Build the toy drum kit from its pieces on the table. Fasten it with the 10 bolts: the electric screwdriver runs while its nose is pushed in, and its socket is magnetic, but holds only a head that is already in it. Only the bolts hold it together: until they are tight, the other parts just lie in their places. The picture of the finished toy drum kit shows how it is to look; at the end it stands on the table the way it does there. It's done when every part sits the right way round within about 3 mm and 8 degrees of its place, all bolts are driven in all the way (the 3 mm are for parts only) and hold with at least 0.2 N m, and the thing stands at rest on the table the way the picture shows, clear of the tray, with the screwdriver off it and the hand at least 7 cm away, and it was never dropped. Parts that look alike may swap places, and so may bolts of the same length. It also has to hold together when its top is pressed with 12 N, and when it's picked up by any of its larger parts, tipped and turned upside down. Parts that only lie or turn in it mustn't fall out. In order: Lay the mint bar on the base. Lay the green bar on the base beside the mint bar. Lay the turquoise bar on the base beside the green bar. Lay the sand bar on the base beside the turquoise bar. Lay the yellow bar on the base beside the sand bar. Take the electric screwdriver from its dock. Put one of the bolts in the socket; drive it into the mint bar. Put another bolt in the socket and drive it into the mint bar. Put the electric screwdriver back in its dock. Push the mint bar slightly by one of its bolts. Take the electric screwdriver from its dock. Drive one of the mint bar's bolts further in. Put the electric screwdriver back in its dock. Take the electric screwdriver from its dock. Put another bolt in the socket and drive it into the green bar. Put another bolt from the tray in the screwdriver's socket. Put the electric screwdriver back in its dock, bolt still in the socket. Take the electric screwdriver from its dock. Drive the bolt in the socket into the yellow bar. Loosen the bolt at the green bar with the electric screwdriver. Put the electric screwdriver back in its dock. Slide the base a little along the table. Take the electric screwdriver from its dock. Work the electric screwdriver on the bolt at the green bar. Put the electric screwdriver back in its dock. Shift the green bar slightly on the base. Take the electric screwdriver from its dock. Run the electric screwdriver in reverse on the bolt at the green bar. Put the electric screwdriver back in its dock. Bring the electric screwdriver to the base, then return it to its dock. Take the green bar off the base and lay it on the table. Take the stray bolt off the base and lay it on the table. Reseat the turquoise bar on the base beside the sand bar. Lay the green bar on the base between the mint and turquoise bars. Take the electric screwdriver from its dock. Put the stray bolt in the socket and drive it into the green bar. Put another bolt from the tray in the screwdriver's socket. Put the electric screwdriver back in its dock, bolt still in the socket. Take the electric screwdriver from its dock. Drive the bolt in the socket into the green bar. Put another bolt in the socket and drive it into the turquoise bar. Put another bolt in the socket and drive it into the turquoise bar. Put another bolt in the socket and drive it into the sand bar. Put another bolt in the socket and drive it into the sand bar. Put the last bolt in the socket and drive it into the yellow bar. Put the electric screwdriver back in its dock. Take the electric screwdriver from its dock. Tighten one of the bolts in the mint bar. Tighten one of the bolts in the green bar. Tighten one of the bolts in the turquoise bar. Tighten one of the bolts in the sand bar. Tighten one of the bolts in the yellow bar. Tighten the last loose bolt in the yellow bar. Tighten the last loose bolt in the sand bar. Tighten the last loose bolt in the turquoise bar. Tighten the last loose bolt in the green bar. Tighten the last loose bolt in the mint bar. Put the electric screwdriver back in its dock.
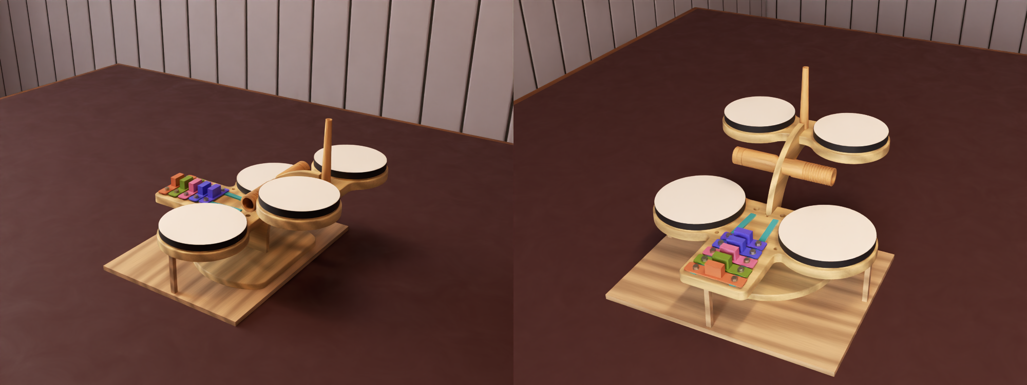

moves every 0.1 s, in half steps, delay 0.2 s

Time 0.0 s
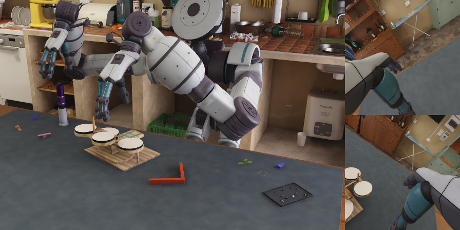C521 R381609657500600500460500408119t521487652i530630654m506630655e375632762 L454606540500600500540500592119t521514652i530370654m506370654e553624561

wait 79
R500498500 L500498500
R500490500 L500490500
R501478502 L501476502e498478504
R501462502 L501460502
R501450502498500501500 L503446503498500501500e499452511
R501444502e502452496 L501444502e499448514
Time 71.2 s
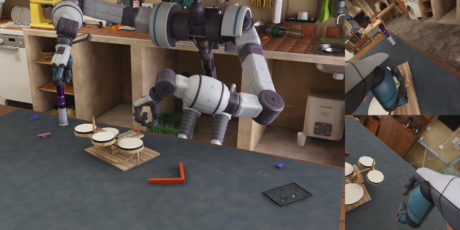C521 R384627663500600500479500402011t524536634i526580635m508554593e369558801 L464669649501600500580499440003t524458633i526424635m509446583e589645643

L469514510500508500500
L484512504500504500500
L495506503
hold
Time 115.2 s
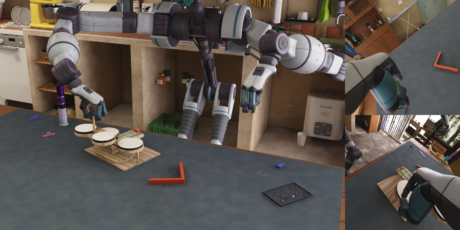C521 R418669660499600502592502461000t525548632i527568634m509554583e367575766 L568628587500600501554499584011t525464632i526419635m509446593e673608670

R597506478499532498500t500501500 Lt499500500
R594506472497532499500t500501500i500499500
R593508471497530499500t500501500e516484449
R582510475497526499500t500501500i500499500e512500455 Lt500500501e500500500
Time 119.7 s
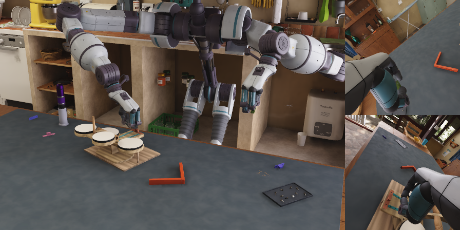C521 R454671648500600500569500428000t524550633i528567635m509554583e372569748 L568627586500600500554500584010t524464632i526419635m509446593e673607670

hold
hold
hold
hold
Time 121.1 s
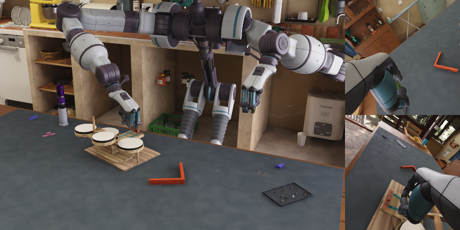C521 R454671648500600500569500428000t524550633i528567635m509554583e372569748 L568627586500600500554500584011t525464633i526419635m509446593e673607670

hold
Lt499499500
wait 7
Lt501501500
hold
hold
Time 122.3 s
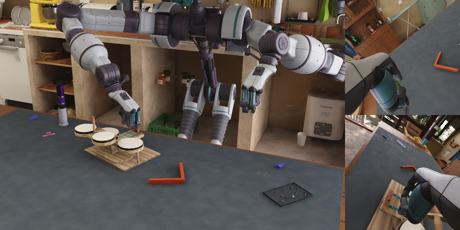C521 R454671648500600500569500428000t524550633i528567635m509554583e372569748 L568627586500600500554500584011t524464633i526419635m509446593e673607670

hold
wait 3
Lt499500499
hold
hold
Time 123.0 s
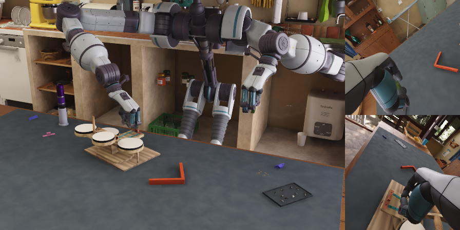C521 R454671648500600500569500428000t524550633i528567635m509554583e372569748 L568627586500600500554500584011t525465633i526419635m509446593e673607670

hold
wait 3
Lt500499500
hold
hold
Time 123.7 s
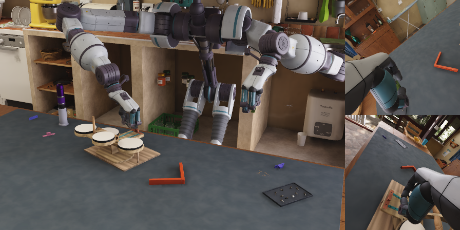C521 R454671648500600500569500428000t524550633i528567635m509554583e372569748 L568627586500600500554500584011t524464632i526419635m509446593e673607670

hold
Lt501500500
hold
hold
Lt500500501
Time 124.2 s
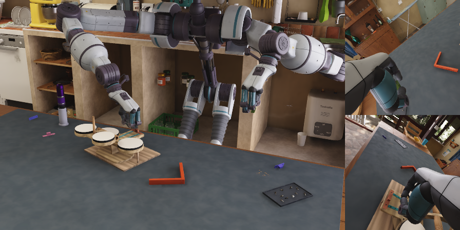C521 R454671648500600500569500428000t524550633i528567635m509554583e372569748 L568627586500600500554500584011t524464632i526419635m509446593e673607670

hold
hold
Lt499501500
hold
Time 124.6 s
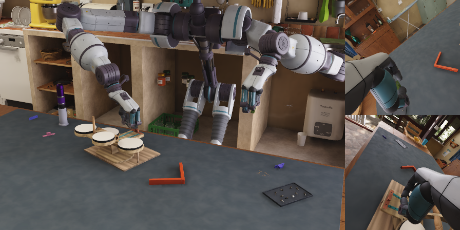C521 R454671648500600500569500428000t524550633i528567635m509554583e372569748 L568627586500600500554500584011t525464633i526419635m509446593e673607670

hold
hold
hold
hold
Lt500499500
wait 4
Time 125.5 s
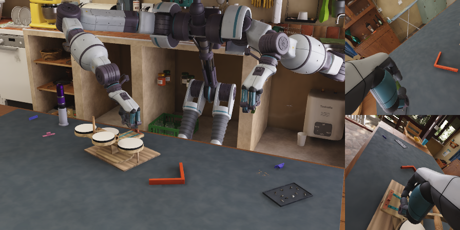C521 R454671648500600500569500428000t524550633i528567635m509554583e372569748 L568627586500600500554500584011t524464633i526419635m509446593e673607670

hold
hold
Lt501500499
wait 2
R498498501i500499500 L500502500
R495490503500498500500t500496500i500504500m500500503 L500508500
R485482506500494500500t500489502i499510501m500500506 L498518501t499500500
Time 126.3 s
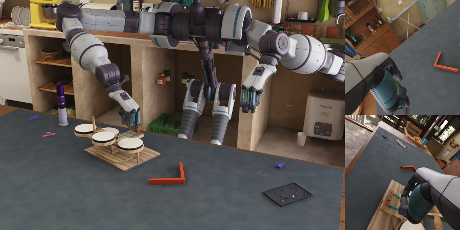C521 R453671648500600500569500428000t524550633i528567635m509554583e372569748 L568627586500600500554500584011t525464632i526419635m509446593e673607670

R467474511500488500500t500487501i499513501m500500505 L498532501
R447474515500480500500i499509500m500500507 L500548500
R430482522500474500500i499504500e484522551 L500558500
R417490526500468500500 L499564498e507506512
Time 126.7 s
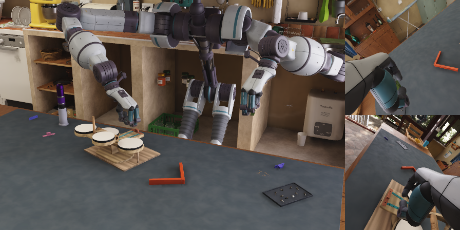C521 R449667650500600500573500432007t524539634i527578636m509554588e370571755 L568632586500600500554500584011t524464632i526419635m509446593e674608671

R406496528502464499500 L496564500
R399498527502464499500 L495564498
R399504531503464501500 L496574502
R401500530503464501500e495512521 L500574500t500501501
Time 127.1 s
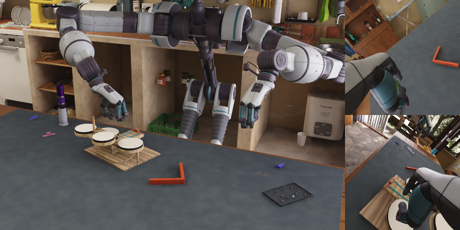C521 R431664655500600499587500451011t524536634i526580635m509554593e367577766 L568645586500600500554500584011t524464632i526419635m509446593e675611673

R400500529503464501500 L504570498e503514510
R400500529503464501500 L504566498
R403496527501464502500 L504562498
R407508534504464503500 L500576504
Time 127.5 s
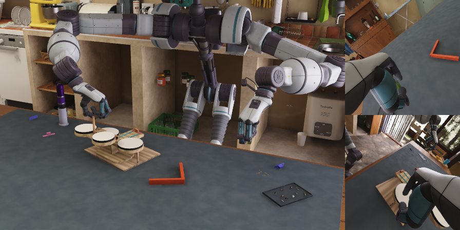C521 R410664662500600499597499475011t524536634i526580635m509554593e367578770 L568660586500600500554500584012t524465633i526419635m509446593e675614675

R402502529504464503500 L500564500t500499500
R398502530504464503500 L502560499
R401504530503464501500e502500483 L500562500
R403506531504464503500 L498562501
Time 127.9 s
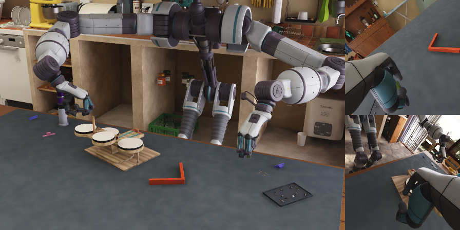C521 R387665669501600499600499504011t524536634i526580635m509554593e367581770 L568675586500600500554500584011t524464633i526419635m509446593e674618677

R404510529502464504500 L498558501e493518504
R408516524502466504500 L502548499t500500499
R420534520504468503500 L500536500
R437554518504472503500 L501524502
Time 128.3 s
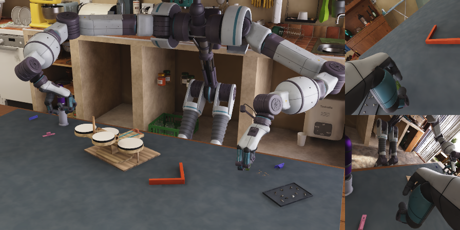C521 R370665674501600498597500526011t524536634i526580635m509554593e367581765 L568686586500600500554500584011t524464633i526419635m509446593e673622677

R454564511502476504500
R466564509502480504500e507520467
R480550506502486504500 L500500500
R490528503502492504500
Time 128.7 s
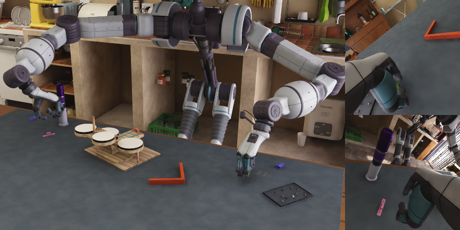C521 R358676677501600499590499544011t524536634i526580635m509554593e369586758 L568690586500600500554500584011t524464632i526419635m509446593e673624678

R496510502
hold
hold
hold
